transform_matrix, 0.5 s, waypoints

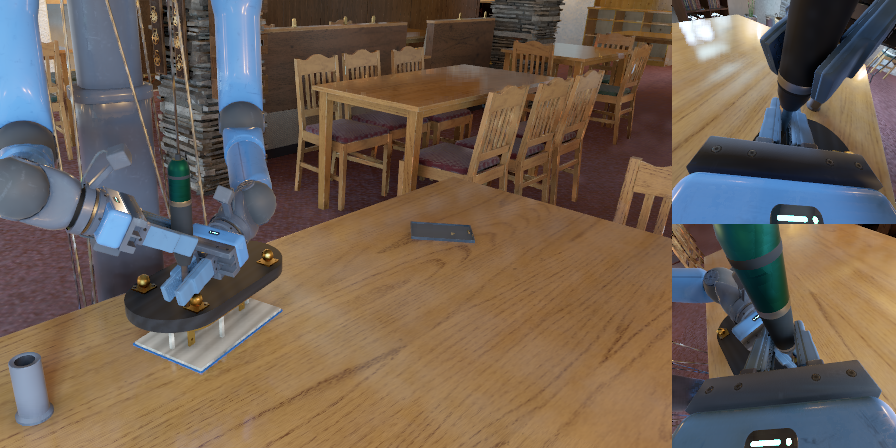R 528 -107 215, 11 88 -46, 99 -14 -4, 30. L 535 -124 139, 47 -83 -30, -87 -50 3, 14. Base. Camera 1291 -403 573, -74 55 -38, 58 81 3
right matrix: 0.099 0.989 0.109 0.528 0.455 -0.143 0.879 -0.107 0.885 -0.038 -0.464 0.215; gripper: 0.030
left matrix: 0.181 -0.865 0.468 0.535 -0.246 -0.500 -0.830 -0.124 0.952 0.035 -0.303 0.139; gripper: 0.014
base: 0.000 0.000 0.000

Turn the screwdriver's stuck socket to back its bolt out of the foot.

right matrix: 0.098 0.989 0.108 0.527 0.454 -0.142 0.880 -0.107 0.886 -0.037 -0.463 0.215; gripper: 0.000
left matrix: 0.188 -0.865 0.465 0.536 -0.242 -0.500 -0.831 -0.125 0.952 0.043 -0.303 0.139; gripper: 0.000
